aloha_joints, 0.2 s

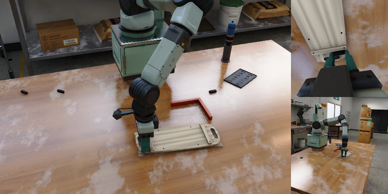R joints -18 70 -44 100 -108 -44 32, 471 -143 793, 0 0 -100, 99 -14 0, 36. Camera 1178 -361 1541, -77 24 -59, 30 95 0
[-0.315, 1.217, -0.774, 1.752, -1.891, -0.763, 0.565, 0.38]

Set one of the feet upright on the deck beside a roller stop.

[-0.318, 1.221, -0.775, 1.750, -1.892, -0.761, 0.569, 0.54]
